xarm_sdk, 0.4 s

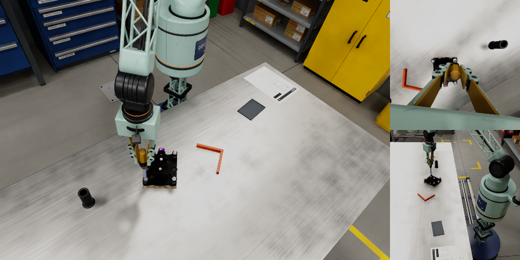R 319 -754 212, 1 0 -100, -91 -41 0, 32. Base. Camera 683 -1148 1011, -26 59 -76, 86 51 9
arm.set_servo_cartesian([319.1, -754.4, 211.7, -179.7, -0.4, -65.7])
arm.set_gripper_position(156)
base.move(0.0, 0.0, 0.0)

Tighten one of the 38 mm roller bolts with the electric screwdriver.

arm.set_servo_cartesian([318.5, -753.1, 207.7, -180.1, 0.1, -65.7])
arm.set_gripper_position(0)
